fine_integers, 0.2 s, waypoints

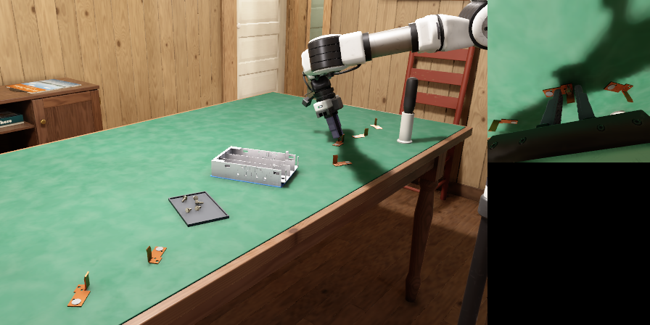R 668 -106 788, -40 -7 -91, 16 -99 0, 23. Base. Camera -81 1170 1224, 63 -69 -35, -74 -68 0
66832,-10613,78812,30279,2401,-6401,2267,0,0,0

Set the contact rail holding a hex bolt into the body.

65963,-10838,79186,30950,2170,-3352,2267,0,40,-1
